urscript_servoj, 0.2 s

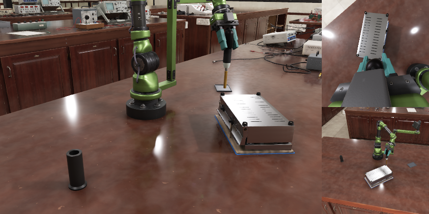R joints -4 -13 38 114 -47 81 56, 285 155 293, 45 -26 -85, -50 -87 1, 39. Camera 789 -906 479, -58 74 -35, 79 62 0
servoj([-0.0654, -0.2247, 0.6643, 1.9820, -0.8124, 1.4095, 0.9715])
rq_move(150)

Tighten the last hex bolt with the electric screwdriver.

servoj([-0.0640, -0.2319, 0.6592, 1.9974, -0.8136, 1.4045, 0.9669])
rq_move(176)
